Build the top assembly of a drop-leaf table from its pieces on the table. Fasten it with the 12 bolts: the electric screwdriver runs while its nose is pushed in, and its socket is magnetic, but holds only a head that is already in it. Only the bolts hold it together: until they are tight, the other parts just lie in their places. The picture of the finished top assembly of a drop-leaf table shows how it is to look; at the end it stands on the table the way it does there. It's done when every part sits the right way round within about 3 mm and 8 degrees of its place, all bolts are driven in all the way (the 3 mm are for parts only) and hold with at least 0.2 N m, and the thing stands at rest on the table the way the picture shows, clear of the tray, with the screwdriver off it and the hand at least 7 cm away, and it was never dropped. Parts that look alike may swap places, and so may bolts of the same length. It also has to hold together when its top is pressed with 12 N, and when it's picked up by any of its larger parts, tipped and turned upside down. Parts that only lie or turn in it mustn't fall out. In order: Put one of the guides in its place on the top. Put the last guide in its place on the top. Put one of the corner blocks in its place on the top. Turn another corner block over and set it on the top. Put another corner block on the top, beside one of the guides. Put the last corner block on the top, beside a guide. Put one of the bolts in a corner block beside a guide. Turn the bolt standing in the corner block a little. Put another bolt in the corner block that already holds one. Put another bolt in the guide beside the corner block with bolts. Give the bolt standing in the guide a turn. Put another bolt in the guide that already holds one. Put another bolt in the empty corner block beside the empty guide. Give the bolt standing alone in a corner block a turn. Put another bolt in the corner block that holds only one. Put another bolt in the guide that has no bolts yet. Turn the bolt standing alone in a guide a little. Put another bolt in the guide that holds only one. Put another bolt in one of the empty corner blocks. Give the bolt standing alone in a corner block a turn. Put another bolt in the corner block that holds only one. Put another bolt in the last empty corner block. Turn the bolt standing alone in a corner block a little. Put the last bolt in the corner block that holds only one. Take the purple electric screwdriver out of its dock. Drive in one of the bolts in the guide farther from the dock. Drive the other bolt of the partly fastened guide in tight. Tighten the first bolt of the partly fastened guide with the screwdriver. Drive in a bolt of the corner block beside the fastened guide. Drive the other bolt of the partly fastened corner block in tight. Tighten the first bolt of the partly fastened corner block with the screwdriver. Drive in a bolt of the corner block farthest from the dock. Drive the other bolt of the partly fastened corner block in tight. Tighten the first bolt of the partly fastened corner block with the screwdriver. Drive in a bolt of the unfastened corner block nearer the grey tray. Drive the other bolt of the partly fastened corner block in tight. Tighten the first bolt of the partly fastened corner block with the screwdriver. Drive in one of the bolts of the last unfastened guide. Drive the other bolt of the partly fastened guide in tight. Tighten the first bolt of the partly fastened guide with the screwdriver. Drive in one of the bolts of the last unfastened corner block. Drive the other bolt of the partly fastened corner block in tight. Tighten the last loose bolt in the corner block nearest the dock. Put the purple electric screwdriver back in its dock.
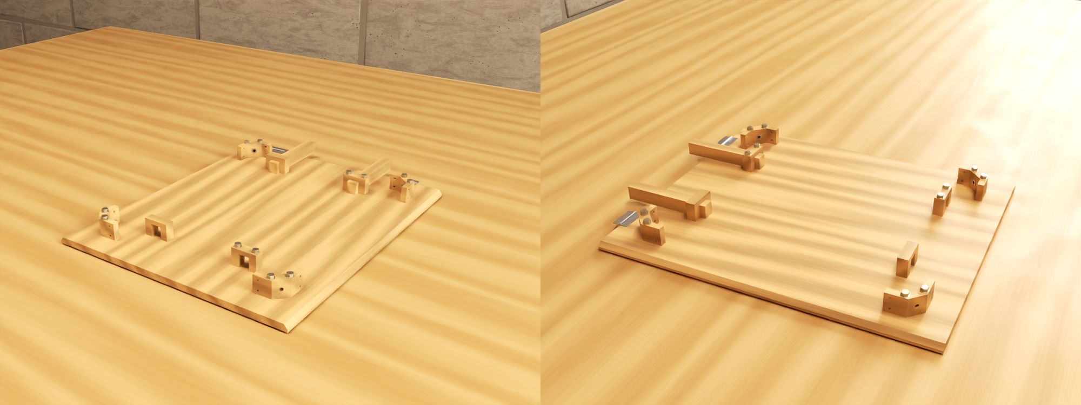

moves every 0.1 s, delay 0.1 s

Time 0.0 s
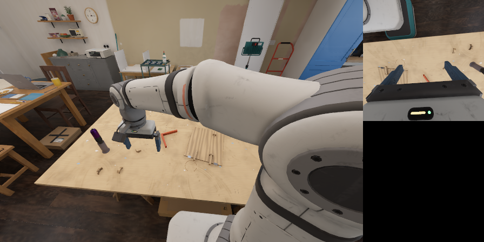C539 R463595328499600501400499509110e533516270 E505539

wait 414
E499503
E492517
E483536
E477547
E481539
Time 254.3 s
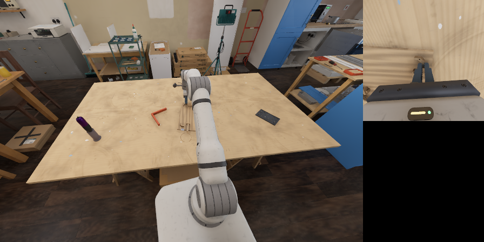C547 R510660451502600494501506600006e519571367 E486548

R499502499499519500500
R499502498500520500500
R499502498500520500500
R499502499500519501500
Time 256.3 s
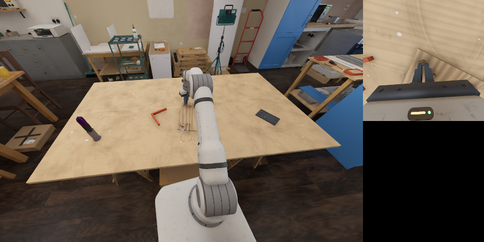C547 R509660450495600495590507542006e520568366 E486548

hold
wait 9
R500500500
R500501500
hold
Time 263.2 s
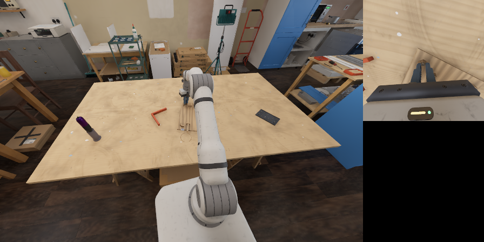C547 R509660450495600495590507542011e520568366 E486548

R511486497501497499500
R527487493503491497500
R543494487504486495497
R554498485504483494500
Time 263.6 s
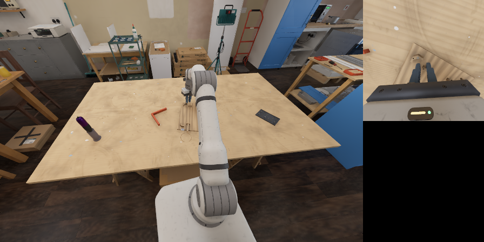C547 R514656449496600497588504547015e523563363 E486548

R555499484504482494500
R555499484504482493500
R555498484504482493500
R556498484503482493500
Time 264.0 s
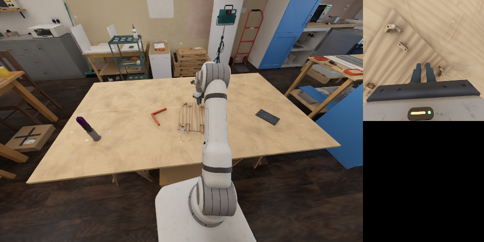C547 R536655442505600503574494567012e531554357 E486548

R557498485503482492500
R556498485502483491500
R556498484502483491500
R556499484502483491500
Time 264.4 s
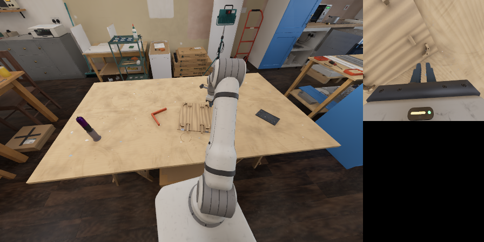C547 R561655435515598511551483585012e540548352 E486548

R557499484501482491500
R556498484501483491500
R556498484500483491500
R556498484500483490500
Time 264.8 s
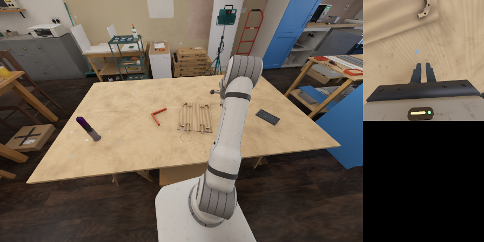C547 R585654429524595518526476594012e548544346 E486548

R556499484500483490500
R556499484500484489500
R556499484499484489500
R556498484498484489500
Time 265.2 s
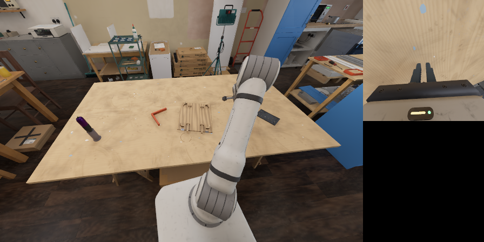C547 R607654422532591524499474597012e557543342 E486548

R555498484498484489500
R555498484498484488500
R555498484498484488500
R557498484497485488500
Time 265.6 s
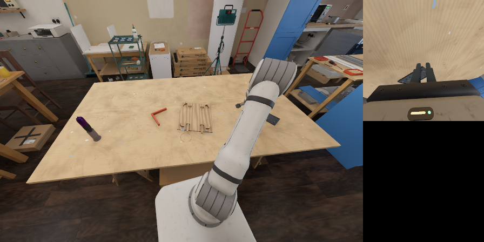C547 R630653415540586530473480594012e567543338 E486548

R557498484497486488500
R556499485497486487500
R554500485497486487500
R547503487497488489500
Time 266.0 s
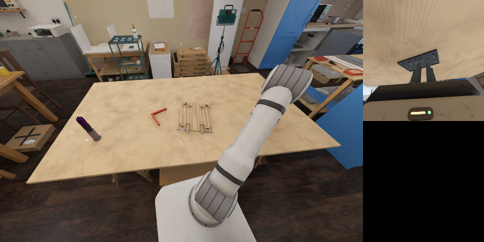C547 R653653409548580536451490587012e577547334 E486548

R537507489497491491500
R523512493498494494500
R512514496
R505509499
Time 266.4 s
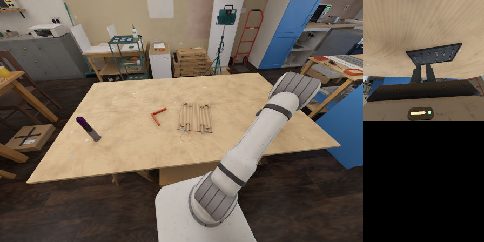C547 R666657405552576539441499581012e585552332 E486548

R502503500500500500500
hold
hold
hold
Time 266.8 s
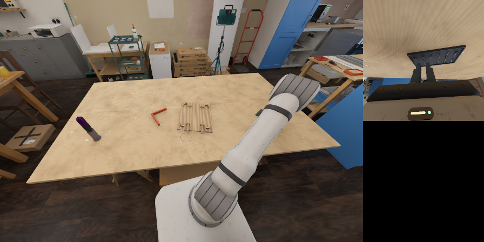C547 R667659405552576539441499580012e586553333 E486548

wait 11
R500503500
R501509501
R501513501500499500500
R501512501
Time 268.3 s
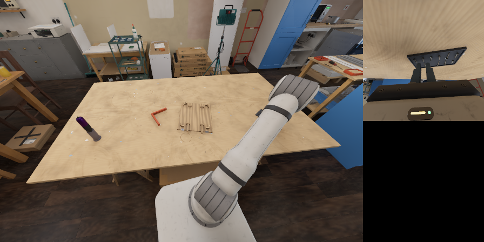C547 R667660405552576539441499580012e587554333 E486548

R501509500
R500507500
R500506500
hold
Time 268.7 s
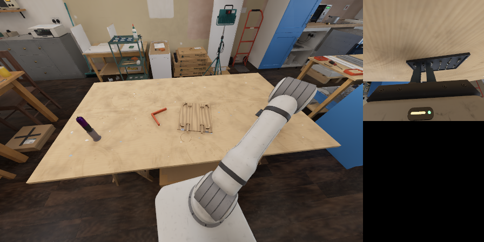C547 R667665405551576540440499580012e588557334 E486548

hold
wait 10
R500502500500500500488
hold
hold
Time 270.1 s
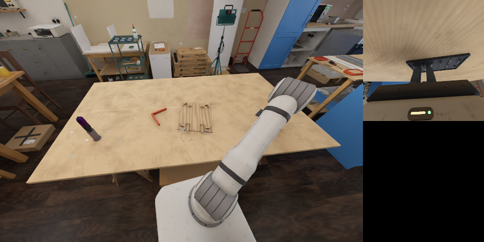C547 R667665405551576540440499580012e588557335 E486548

hold
hold
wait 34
R499497500
R497487500499499500500
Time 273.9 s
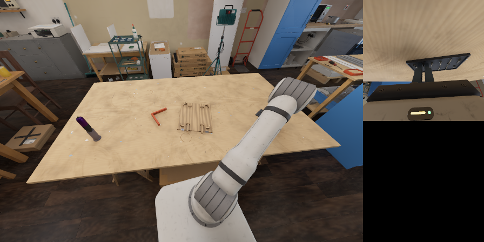C547 R667665405552576540440499580006e588557335 E486548

R487481503496496497500
R471483508491492494500
R457491513487487492500
R449495514485485491500
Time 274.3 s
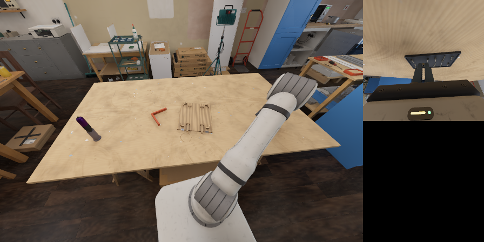C547 R662659407552576538436506576006e583552335 E486548

R445497513484484490500
R444498514483483490500
R444498514482483491500
R445497514482483491500
